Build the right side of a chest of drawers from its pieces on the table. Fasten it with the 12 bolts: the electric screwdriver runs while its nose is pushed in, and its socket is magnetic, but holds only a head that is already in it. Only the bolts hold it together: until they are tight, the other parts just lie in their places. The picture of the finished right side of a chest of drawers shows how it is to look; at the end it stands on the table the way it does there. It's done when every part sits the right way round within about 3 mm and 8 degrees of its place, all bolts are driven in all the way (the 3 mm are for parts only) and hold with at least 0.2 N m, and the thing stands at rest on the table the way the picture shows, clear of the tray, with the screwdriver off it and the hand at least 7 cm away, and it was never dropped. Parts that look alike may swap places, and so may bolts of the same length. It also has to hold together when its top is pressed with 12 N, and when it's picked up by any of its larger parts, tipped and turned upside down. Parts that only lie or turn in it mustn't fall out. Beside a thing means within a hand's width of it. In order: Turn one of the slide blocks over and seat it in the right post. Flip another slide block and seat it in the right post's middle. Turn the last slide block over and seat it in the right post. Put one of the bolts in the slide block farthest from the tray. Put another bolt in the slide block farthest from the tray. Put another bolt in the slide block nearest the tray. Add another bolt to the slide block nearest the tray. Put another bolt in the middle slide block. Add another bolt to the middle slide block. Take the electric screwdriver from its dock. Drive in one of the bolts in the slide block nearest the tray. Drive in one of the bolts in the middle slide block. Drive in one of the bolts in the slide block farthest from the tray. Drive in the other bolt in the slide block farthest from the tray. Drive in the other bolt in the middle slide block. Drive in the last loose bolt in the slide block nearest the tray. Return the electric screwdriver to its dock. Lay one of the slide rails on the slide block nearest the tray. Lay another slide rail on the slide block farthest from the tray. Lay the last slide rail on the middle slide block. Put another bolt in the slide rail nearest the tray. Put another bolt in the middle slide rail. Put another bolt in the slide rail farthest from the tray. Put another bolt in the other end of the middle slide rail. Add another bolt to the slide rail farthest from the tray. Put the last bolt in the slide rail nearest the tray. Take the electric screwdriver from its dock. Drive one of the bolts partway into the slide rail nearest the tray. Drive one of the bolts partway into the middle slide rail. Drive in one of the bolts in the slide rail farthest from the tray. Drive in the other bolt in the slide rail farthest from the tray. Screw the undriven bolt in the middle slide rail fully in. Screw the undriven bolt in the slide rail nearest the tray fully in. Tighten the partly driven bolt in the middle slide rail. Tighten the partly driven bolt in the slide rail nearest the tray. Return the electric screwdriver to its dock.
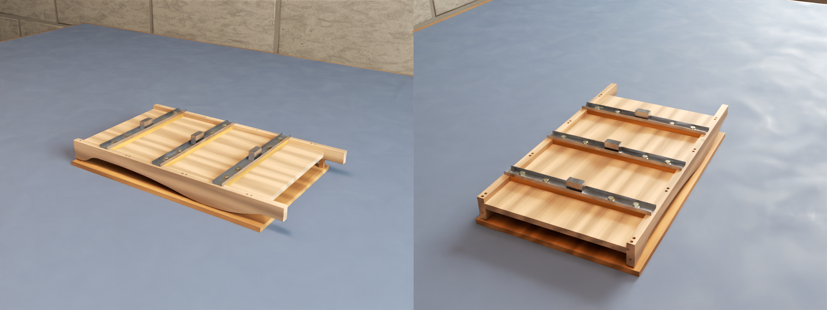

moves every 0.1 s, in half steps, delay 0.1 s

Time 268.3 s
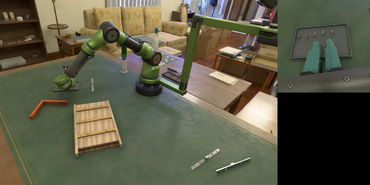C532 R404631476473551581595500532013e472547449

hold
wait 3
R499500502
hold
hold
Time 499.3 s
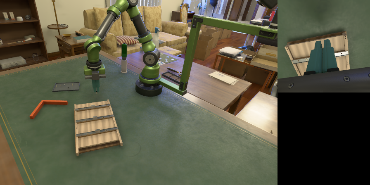C532 R457618440499600502595500531005e492517493

R550516467476498493500e518492497
R531510479487498495500
R514506488e502500497
hold
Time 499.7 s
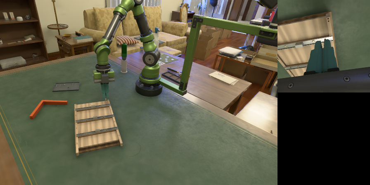C532 R468621433505599485595500532005e496515493

R500500500498500499500
R500500500
hold
hold
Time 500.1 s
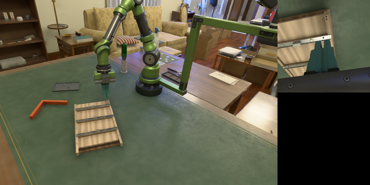C532 R469622433506598484595500532005e496515492

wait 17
R500508500
R500518500
R499526502e488504486
R497528501
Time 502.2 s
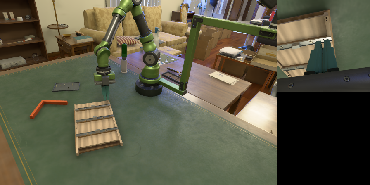C532 R469625433506598484595500532005e495516492

R498524499
R500514500
R500506500
R500504500
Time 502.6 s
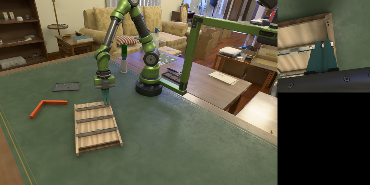C532 R468629433506598484595500532005e492517490

hold
R502502501
R501502503
hold
